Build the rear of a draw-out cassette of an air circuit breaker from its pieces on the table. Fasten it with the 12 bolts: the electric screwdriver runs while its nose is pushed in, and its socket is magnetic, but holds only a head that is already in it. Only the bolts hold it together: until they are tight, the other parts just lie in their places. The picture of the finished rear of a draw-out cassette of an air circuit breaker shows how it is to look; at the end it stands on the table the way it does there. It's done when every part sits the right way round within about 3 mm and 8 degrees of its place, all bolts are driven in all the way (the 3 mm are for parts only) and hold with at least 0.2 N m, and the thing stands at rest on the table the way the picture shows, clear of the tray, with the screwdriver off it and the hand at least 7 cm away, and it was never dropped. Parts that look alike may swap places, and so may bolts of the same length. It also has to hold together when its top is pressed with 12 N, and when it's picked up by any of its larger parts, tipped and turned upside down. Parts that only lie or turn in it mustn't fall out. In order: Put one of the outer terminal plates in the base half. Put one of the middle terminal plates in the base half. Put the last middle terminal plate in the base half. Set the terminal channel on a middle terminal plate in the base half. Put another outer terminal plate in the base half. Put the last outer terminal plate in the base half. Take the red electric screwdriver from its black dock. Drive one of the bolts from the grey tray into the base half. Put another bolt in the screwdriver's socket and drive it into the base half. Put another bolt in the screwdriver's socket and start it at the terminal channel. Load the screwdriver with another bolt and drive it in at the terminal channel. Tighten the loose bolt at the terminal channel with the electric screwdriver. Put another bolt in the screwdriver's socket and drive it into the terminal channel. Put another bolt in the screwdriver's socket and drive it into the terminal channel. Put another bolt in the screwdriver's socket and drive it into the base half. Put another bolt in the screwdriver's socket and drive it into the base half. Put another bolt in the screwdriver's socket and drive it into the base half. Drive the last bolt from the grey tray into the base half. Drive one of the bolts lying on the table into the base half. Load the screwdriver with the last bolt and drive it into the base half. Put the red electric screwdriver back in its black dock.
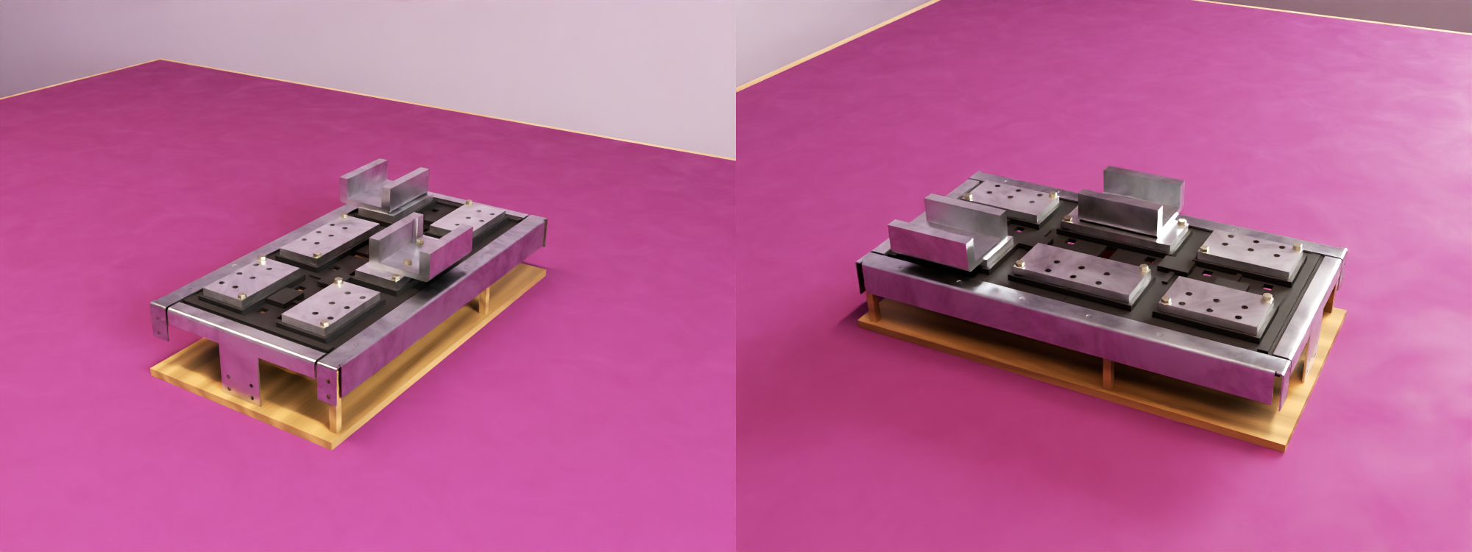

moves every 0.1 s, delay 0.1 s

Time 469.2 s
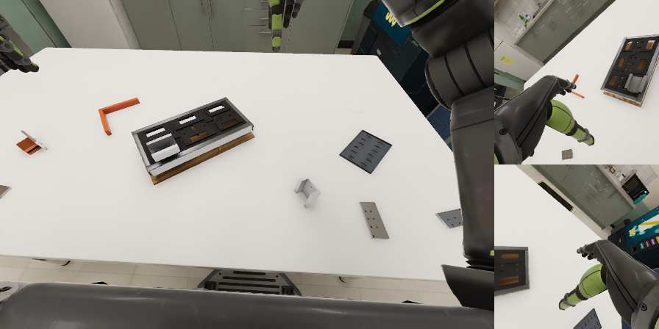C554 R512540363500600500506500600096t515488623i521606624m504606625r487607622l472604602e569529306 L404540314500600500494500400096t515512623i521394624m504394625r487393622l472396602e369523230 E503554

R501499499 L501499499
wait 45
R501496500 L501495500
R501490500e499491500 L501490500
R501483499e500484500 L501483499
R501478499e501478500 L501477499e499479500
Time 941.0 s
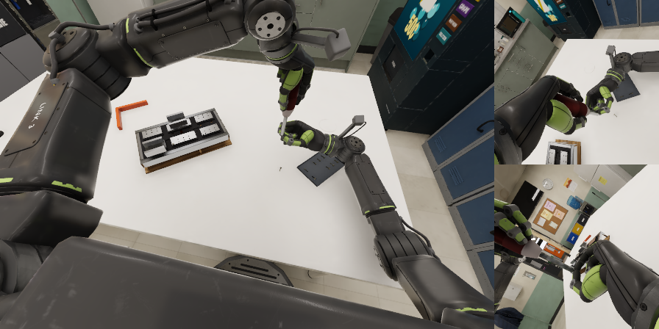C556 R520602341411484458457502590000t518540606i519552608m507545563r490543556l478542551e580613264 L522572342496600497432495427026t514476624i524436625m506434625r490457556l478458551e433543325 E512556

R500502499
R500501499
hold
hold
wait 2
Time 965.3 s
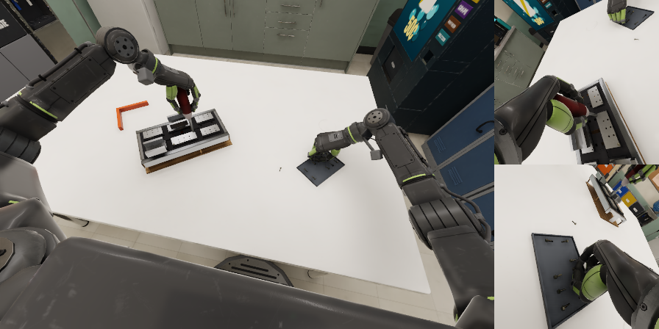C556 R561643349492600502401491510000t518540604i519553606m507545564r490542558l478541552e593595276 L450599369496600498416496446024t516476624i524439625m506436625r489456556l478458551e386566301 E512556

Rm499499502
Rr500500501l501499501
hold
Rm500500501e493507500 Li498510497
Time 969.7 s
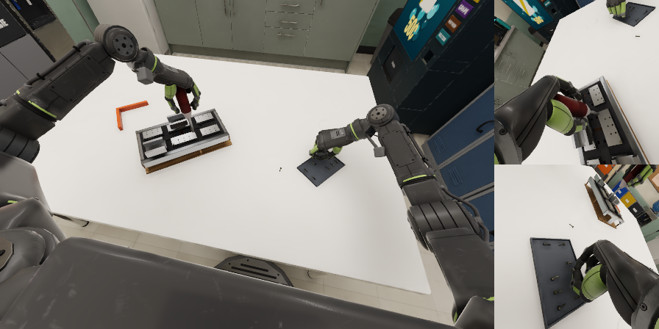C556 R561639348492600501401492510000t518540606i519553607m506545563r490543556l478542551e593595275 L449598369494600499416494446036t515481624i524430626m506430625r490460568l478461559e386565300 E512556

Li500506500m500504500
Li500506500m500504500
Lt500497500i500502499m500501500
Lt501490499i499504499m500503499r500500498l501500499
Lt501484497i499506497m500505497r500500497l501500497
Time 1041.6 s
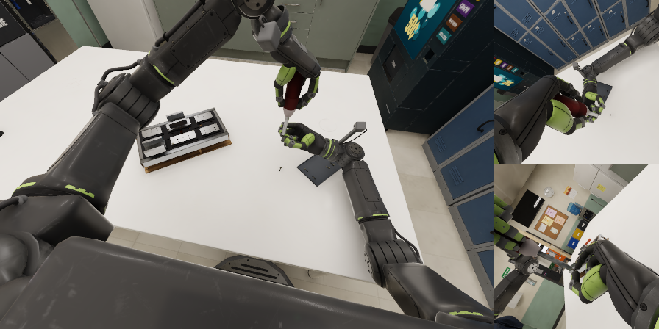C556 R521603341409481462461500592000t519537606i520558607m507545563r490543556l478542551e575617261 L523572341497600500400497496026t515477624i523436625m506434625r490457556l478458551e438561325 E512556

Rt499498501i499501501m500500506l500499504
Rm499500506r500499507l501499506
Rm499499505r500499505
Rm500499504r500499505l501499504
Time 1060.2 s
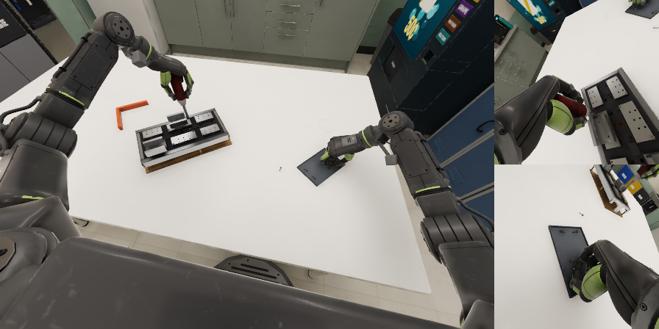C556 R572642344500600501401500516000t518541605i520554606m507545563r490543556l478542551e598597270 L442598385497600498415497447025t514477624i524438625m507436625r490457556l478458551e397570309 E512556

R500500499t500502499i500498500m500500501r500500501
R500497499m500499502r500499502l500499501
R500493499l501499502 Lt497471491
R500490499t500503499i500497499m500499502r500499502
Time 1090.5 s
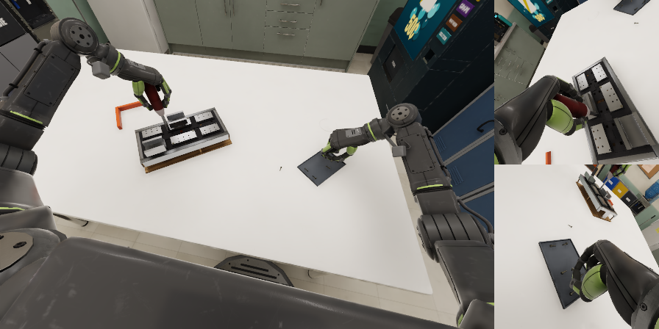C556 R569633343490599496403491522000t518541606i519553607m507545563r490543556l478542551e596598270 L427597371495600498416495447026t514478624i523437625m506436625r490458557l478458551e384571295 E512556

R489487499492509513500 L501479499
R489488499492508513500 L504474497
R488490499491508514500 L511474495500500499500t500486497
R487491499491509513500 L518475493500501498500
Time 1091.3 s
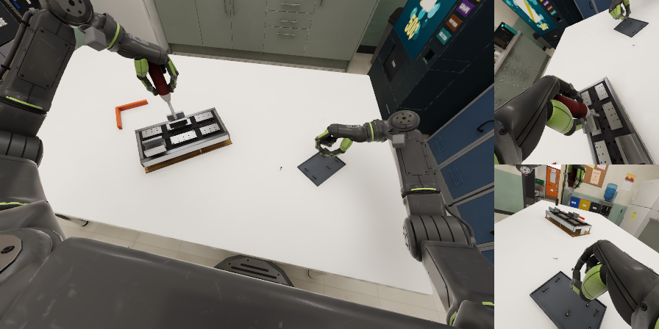C556 R556623342448582478423465553000t518541606i519553607m507545563r490543556l478542551e592602270 L441580367500600499415499448026t514478624i523437625m506436625r490457557l478458551e387568300 E512556

R484490498488506512500 L539481486500501497500
R484491498488506512500 L539484486500501497500
R484491498488507512500 L539486485500501496500
R484491498488506512500 L538486485500501496500
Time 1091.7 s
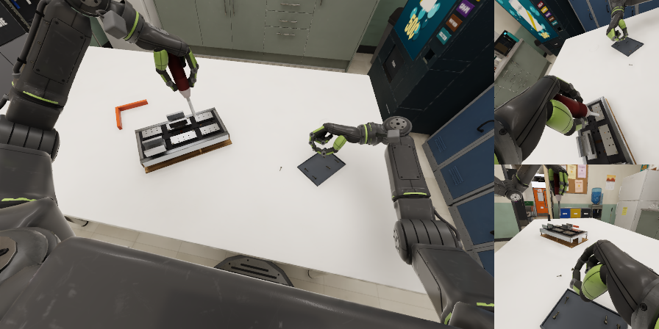C556 R548619342432567470435463566000t518541606i519553607m507545563r490543556l478542551e588605269 L458573361505600499414503449026t514478624i523437625m506436625r490457557l478458551e392568305 E512556

R483491498488505512500 L538485485500501497500
R483491498487505511500 L539485485501501497500
R483492498487505511500 L539487485501501497500
R483492498487504511500 L540487485500502496500
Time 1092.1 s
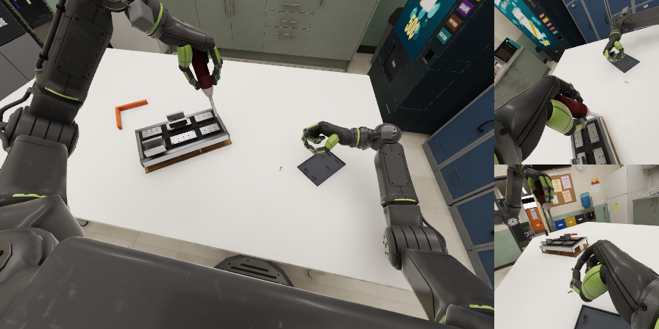C556 R540614341419548466447467578000t518541606i519553607m507545563r490543556l478542551e584609267 L474567355510600499414508450026t514478624i523437625m506436625r490457557l478458551e399568310 E512556

R484493498486503511500 L540487485500501496500e521495513
R484493499486503511500 L539487485500501496500
R484493499486503511500 L538487485501501496500
R485494498486502511500 L539487485501501497500
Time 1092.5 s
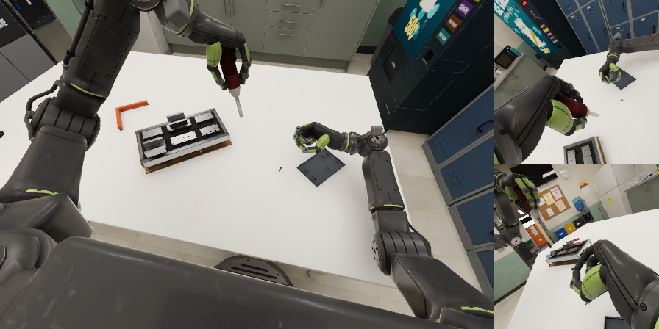C556 R533612341412529462455474586000t518541606i519553607m507545563r490543556l478542551e579613265 L489564350514599499413512452026t514478624i523437625m506436625r490457557l478458551e408567316 E512556

R485493498486502511500 L539487485500501496500
R486494498486501511500t499503499e492507495 L537487485500502496500t501486498
R486494498486500511500e497505496 L533489487501501496500
R486494498486500510500e499503495 L528490489501501497500
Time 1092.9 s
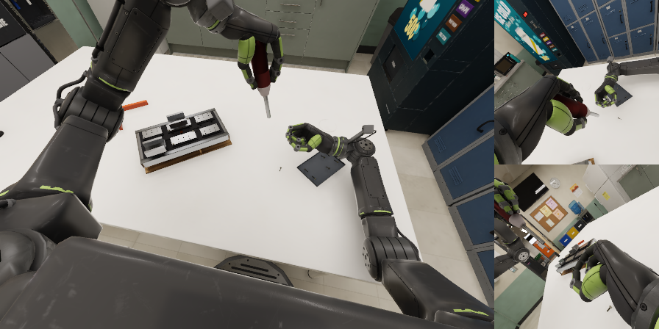C556 R526608341408502461461488591000t518541606i519553607m507545563r490543556l478542551e575616263 L508558343520598499413517454026t514478624i523437625m506437625r490457557l478458551e420565321 E512556

R487494498488500509500t500503499 L519493492t501486497
R489494498490500508500 L510495496500500499500
R492496498493500506500 L504497498
R495496499496500503500
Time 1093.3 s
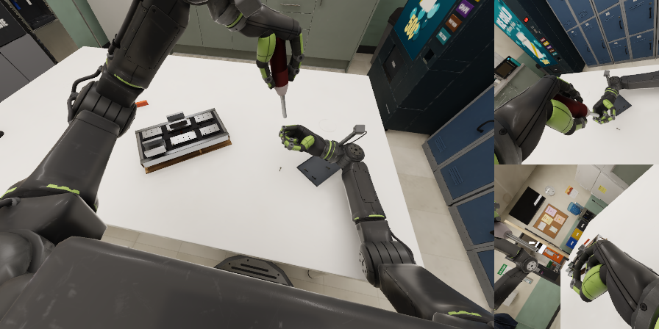C556 R521605340409483462462498592000t518541606i519553607m507545563r490543556l478542551e573618261 L515557341522598499413519454026t514478624i523437625m506437625r490457557l478458551e426564323 E512556

R497497499
L500498499
R499499499500500500500
R500499499
hold
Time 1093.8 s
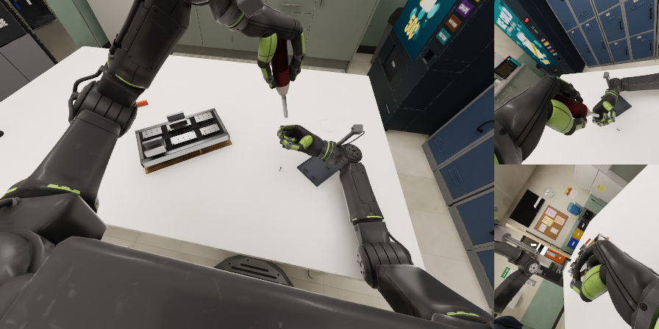C556 R520605341409481462462500592000t518541606i519553607m507545563r490543556l478542551e572619261 L515556341522597499413519454026t514478624i523437625m506437625r490457557l478458551e427564323 E512556

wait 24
L500499499
L501499499
L502501499501501502500
L504504499501503504500
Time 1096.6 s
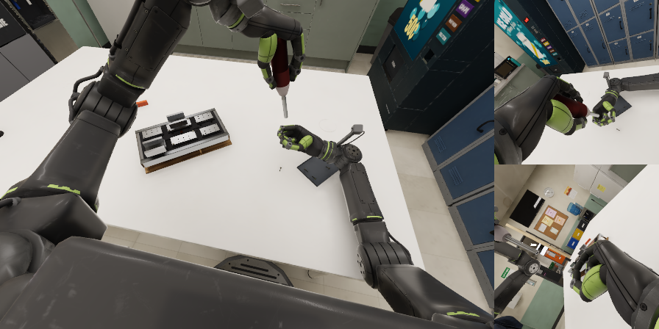C556 R520605341409481462462500592000t518541606i519553607m507545563r490543556l478542551e572619261 L516557341522597499413519454026t514478624i523437625m506437625r490457557l478458551e427564323 E512556

L509512500501505507500
L514520501501507511500
L516525501502508513500
L515525501502508512500
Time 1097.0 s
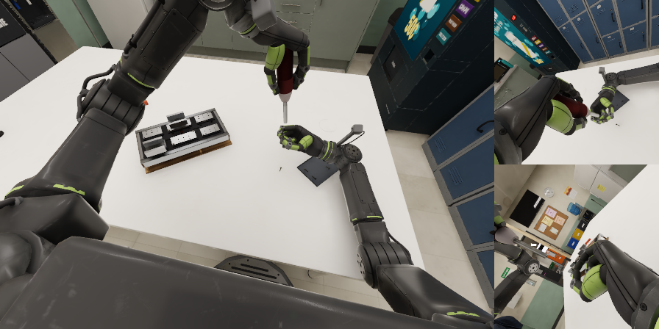C556 R520605341409481462462500592000t518541606i519553607m507545563r490543556l478542551e572619261 L519563341512599499409511460026t514478624i523437625m506437625r490457557l478458551e432563324 E512556

L510519500501505509500
L506511500501503505500
L502504499
hold
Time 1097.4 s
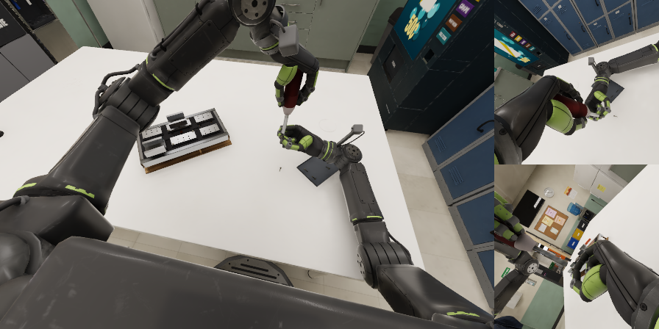C556 R520605340409481462462500592000t518541606i519553607m507545563r490543556l478542551e571619260 L523572342498600501405498469026t514478624i523437625m506437625r490457557l478458551e438563325 E512556

hold
hold
L500498499
hold
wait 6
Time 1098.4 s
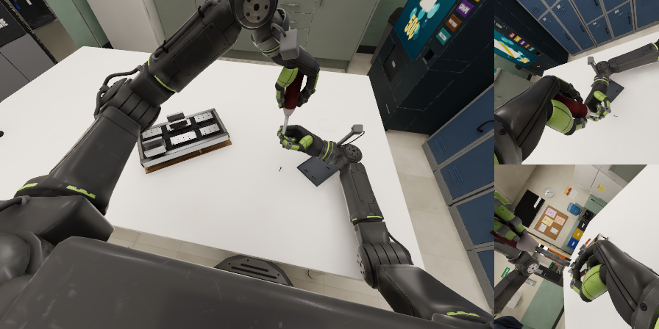C556 R520605341409481462462500592000t518541606i519553607m507545563r490543556l478542551e572619261 L523573342498600501405498469026t514478624i523437625m506437625r490457557l478458551e438563325 E512556

hold
Li499508498
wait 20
Lm501507497
R500498499
R502496500501500501500
R503495502
R503494502
R502494501500500501500
hold
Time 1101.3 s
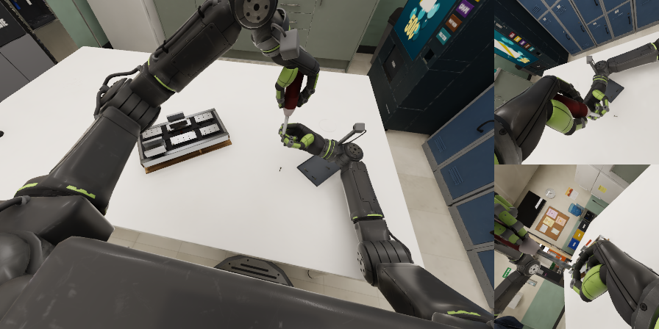C556 R521603341410480462462499592000t518541606i519553607m507545563r490543556l478542551e572618262 L523572342498600501405498469026t515478624i523437625m507436625r490457557l478458551e438563325 E512556

R500498499
R499498499
hold
R499498499
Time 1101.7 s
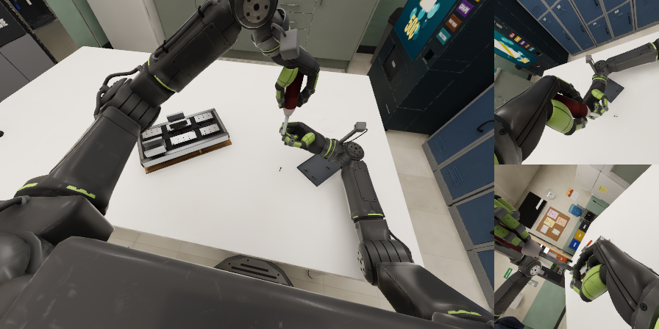C556 R521603342410479462462499592000t518541606i519553607m507545563r490543556l478542551e572618262 L523572342498600501405498469026t515478624i523437625m507436625r490457557l478458551e438563325 E512556

R499498498
R500498498t500504497i500498500
Rt500505497
R499499499
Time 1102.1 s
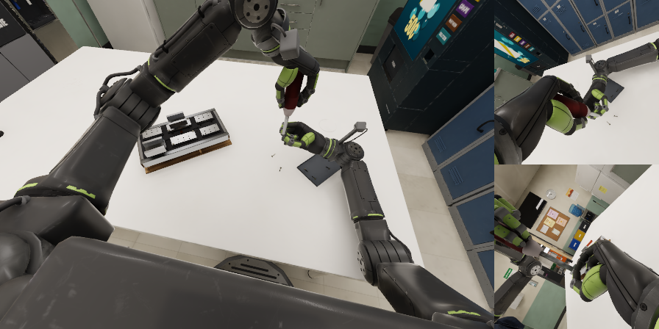C556 R521602341410479462462499592000t518541606i519552606m507545563r490543556l478542551e572618262 L523572342498600501405498469026t515478624i523437625m507436625r490457557l478458551e438563325 E512556

R499499499t501504498
Ri501497499
Lt501485497
hold
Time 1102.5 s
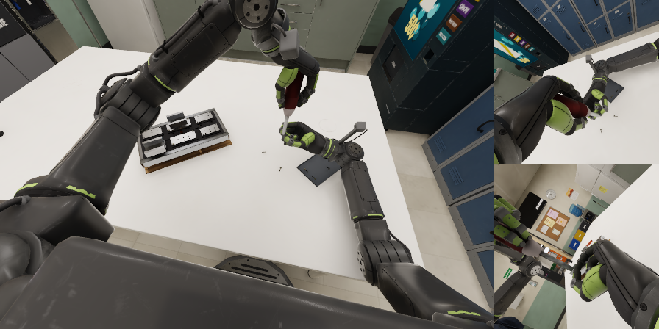C556 R521602341410479462462499592000t518542606i519552607m507545563r490543556l478542551e572618262 L523572342498600501405498469026t515478624i523437625m507436625r490457557l478458551e438563325 E512556

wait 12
Rm500500501l500500501
Rt500500499i499501500m500499504r500500503
Rt500496500i499504501m499501507r500498508l501498504 Lt502485496
Rt500495501i499506501m499499510r500498506l501498507
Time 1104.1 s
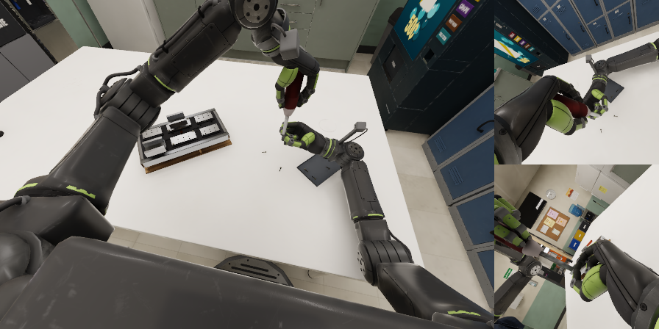C556 R521602341410479462462499592000t518541606i520552607m507544565r490543557l478542552e572618262 L523572342498600501405498469026t515478624i523437625m507436625r490457557l478458551e438563325 E512556

Ri499505501 Lm499507497
Rr500500502l500499504 Lt501485497
Rt499497500i499502500r500500502l500500502
R500499499t500497500
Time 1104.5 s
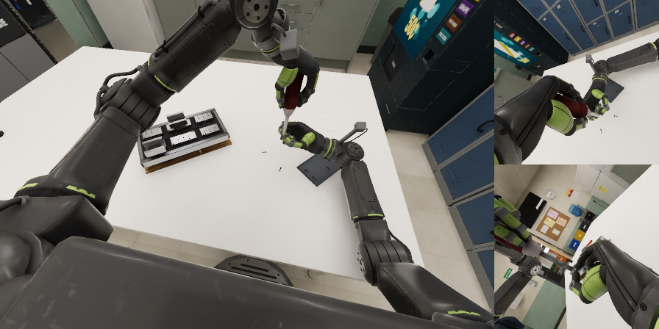C556 R521602341410479462462499592000t518537607i518558608m506543574r490541563l479539558e572618262 L523572342498600501405498469026t515478624i524437625m507437625r490457557l478458551e438563325 E512556

R502500500r500500502
R505502501t500499500
R508504503
R510505504
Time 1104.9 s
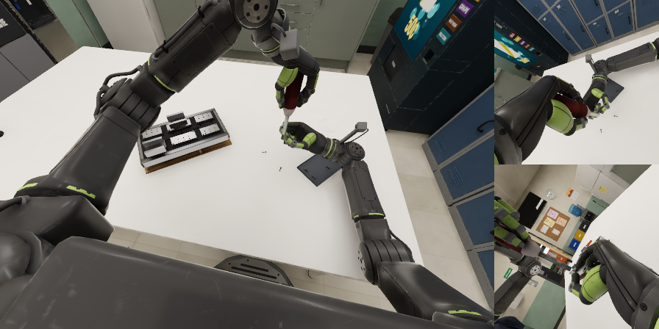C556 R522603342410479462462499592002t518534606i518559608m506543574r490541565l479539559e572618262 L523572342498600501405498469026t515478624i524437625m506437625r490457557l478458551e438563325 E512556

R510505503
R508503502
R505501501
hold
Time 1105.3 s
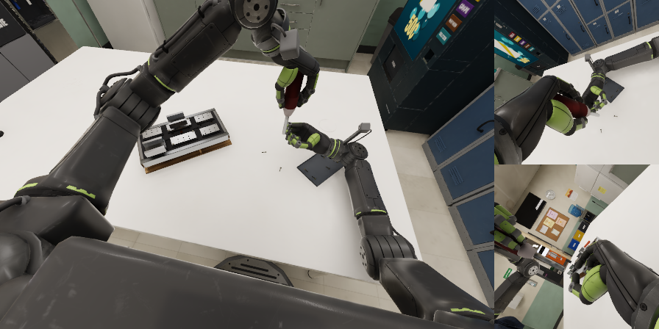C556 R526605344410479462462499592002t517534606i518559608m506543574r490541565l479539559e573616264 L523572342498600501405498469026t515478624i524437625m506437625r490457557l478458551e438563325 E512556

hold
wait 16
Lt500486497
hold
hold
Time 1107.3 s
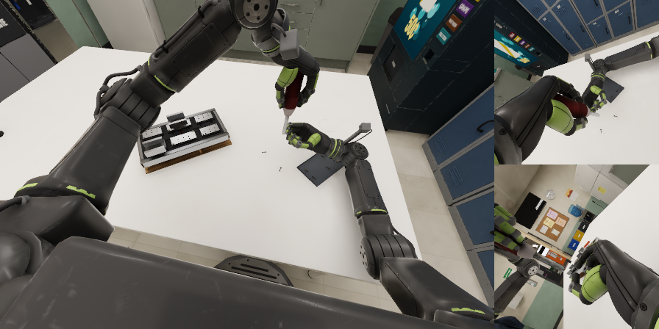C556 R527606344410479462462499592002t517534606i518559608m506543574r490541565l479539559e573616264 L523572342498600501405498469026t515478624i524437625m506437625r490457557l478458551e438563325 E512556

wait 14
Lm500506498
hold
hold
hold
hold
hold
Lt501486497
hold
hold
hold
hold
L499497499
L499495499
L498493500
L493490501
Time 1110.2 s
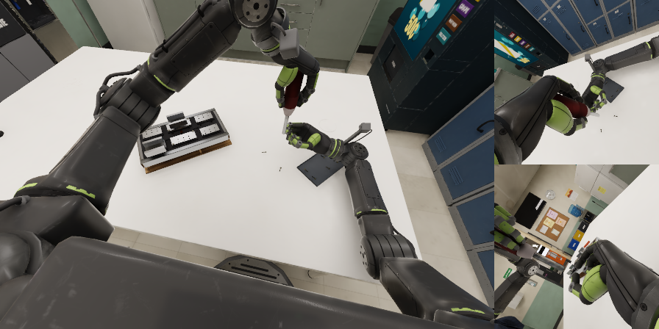C556 R527606344410479462462499592002t517534606i518559608m506543574r490541565l479539559e573616264 L523572342498600501405498469026t515478624i524437625m507436625r490457557l478458551e438563325 E512556

L485487502500499500500
L472487503500497500500m499507497
L460488505500497500500
L453492506500497500500
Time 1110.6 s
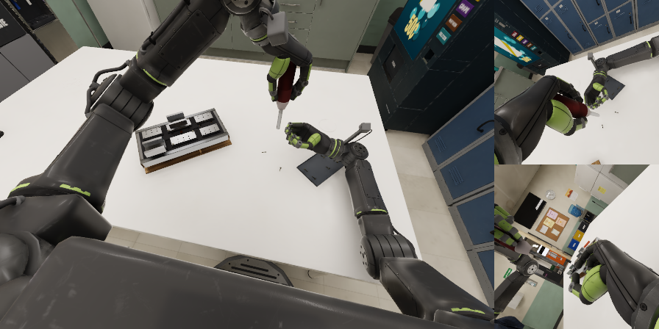C556 R527606344410479462462499592002t517534606i518559608m506543574r490541565l479539559e573616264 L517568343498600501406499467026t515478624i524437625m507436625r490457557l478458551e433561325 E512556

L451495507500497500500
L451498508500497501500i499508497
L451499510500497501500
L451499510499497500500
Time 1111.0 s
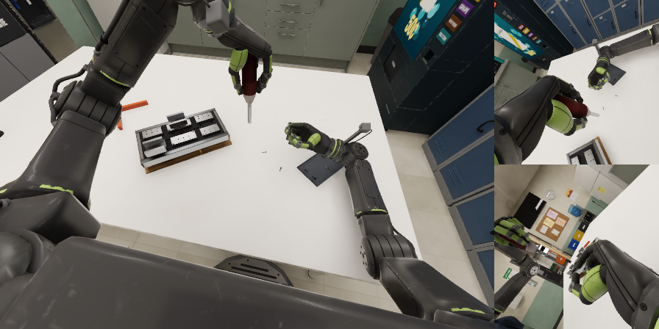C556 R527606344410480462462499592002t517534606i518559608m506543574r490541565l479539559e573616264 L496566347498600501407499463026t515478624i523437625m506437625r490457557l478458551e418563321 E512556

L451497510500497500500
L451496509500497501500
L452495508500497501500
L457496507500497501500
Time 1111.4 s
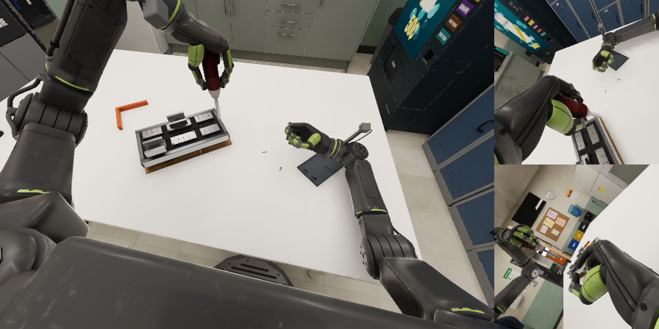C556 R527606344410480462462499592002t517534606i518559608m506543574r490541565l479539559e574616264 L475566352498600501409499458026t515478624i524438625m506437625r490457556l478458551e403564314 E512556

L463496506500497500500
L475496504500498500500
L486497502
L495498500
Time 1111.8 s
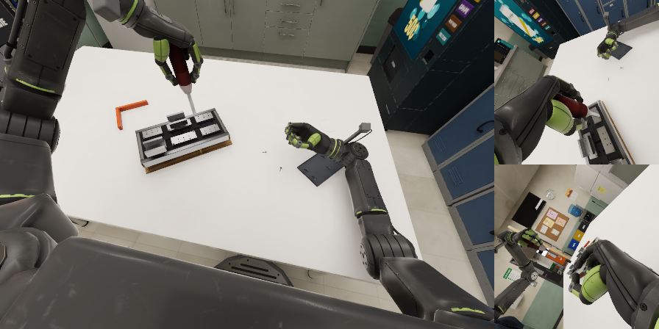C556 R527606344410480462462499592002t517534606i518559608m506543574r490541565l479539559e574616264 L459565355498600501411499455026t515478624i524438625m506437625r490457556l478458551e395564308 E512556

L499498499
hold
hold
hold
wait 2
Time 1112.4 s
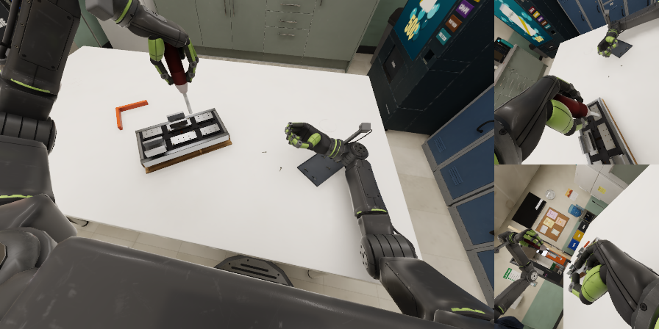C556 R527606344410480462462499592002t517534606i518559608m506543574r490541565l479539559e574616264 L457565356498600500411498455026t515478624i524438625m506437625r490457556l478458551e394563307 E512556

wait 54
Li498508497
hold
hold
hold
hold
Lt500486497
hold
Li499508498
hold
hold
hold
hold
hold
hold
hold
hold
hold
hold
Lm501506497
R501499499501500500500i500501500
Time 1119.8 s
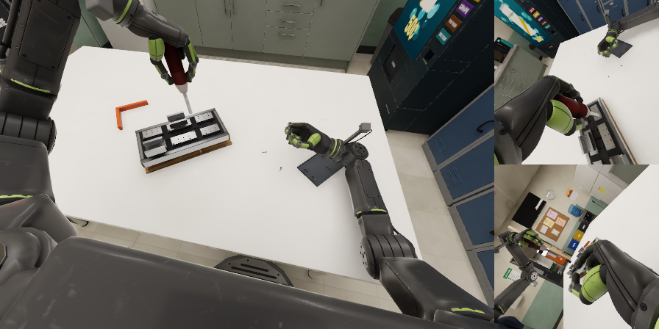C556 R527606344410480462462499592002t517534606i518559608m506543574r490541565l479539559e574616264 L457565356498600501411498455026t515478624i523437625m506437625r490457556l478458551e394563307 E512556

R502498499502500499500
R506498499508500496500t500499500
R512498499516501491500 Lm499506498
R519500498525500486500i500501500
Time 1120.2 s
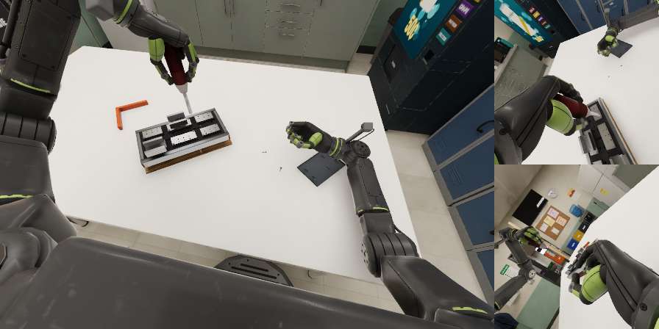C556 R528606344409487461462493592003t517534606i518560608m506543574r490541566l479539559e574615265 L457565356498600501411498455026t515478624i523437625m507436625r490457556l478458551e394563307 E512556

R525503497534498481500
R528507497539496478500t500499500
R530511497540492477500
R531516497538488477500i499501500
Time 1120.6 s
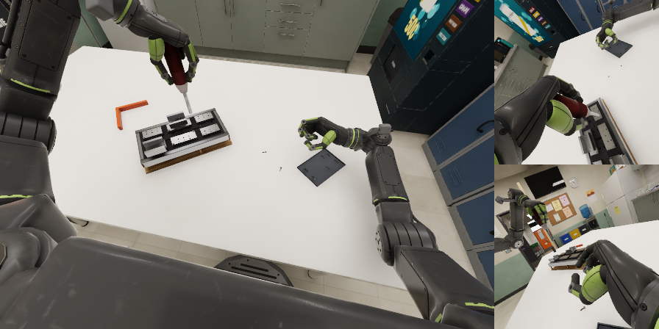C556 R539610343413533463451461578004t517533606i518561608m506543574r490541566l479539559e581609269 L457565356498600501411498455026t515478624i523437625m506436625r490457556l478458551e394563307 E512556

R532518497537485476500
R531520497535482475500i500501500
R530522497532478473500
R527524496529476472500 Lt501486497
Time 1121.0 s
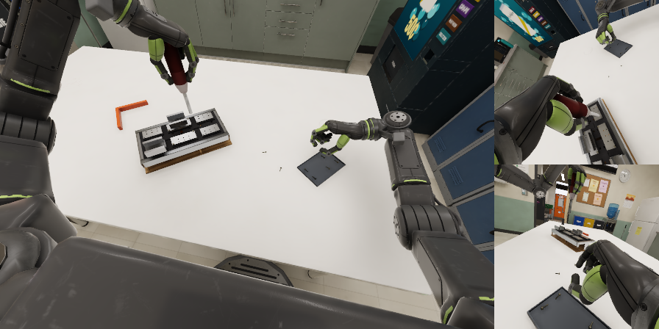C556 R551619343438574473424452544005t517533606i518562608m506543574r490541566l479539559e587600275 L457565356498600501411498455026t515478624i523437625m506436625r490457556l478458551e394563307 E512556

R525525496526475472500
R521524496521477474500
R516521496516481478500 L500498498500499500500
R510515497510487485500
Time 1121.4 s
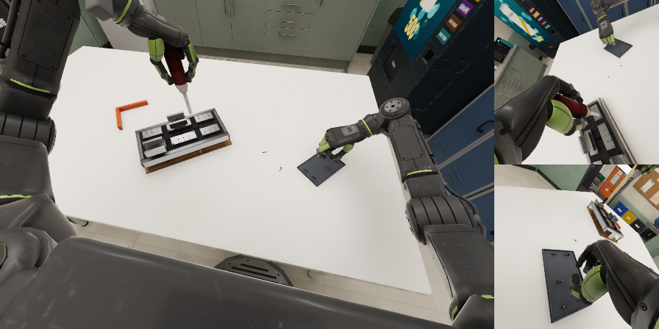C556 R565633342485599494401484494005t517533606i518562608m506543574r490541566l479539559e591594277 L457565355498600500411498455026t515478624i523437625m506436625r490457556l478458551e394563307 E512556

R505508497505493493500
R502503498502497497500
hold
hold
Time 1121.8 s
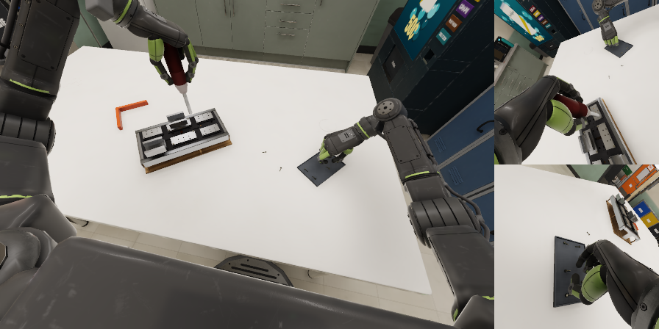C556 R568636342496600500401496484005t517533606i518562608m506543574r490541566l479539559e592594276 L457565355498600500411498454026t515478624i523437625m506436625r490457556l478458551e393564307 E512556

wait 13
Rt500499500
R500501497500501500500e503498499
R500503496
R501507494500502501500
